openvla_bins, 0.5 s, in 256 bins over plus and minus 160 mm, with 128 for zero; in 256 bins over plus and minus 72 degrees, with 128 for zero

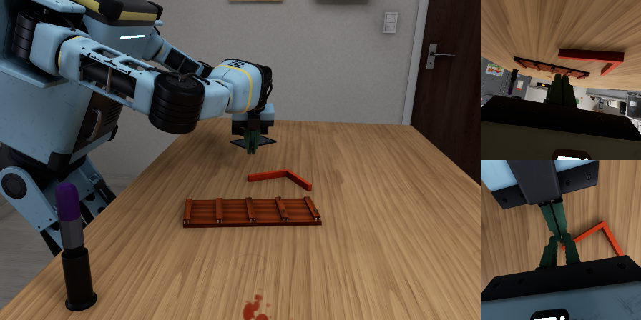R 32 -47 1156, -2 78 63, 100 -1 4, 15. L 32 -31 1176, 3 81 -58, 100 -1 4, 2. Base. Camera 431, 1 -95 -32

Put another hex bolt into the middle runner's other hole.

128 128 128 128 128 128 0 128 128 128 128 128 128 0 128 128 128
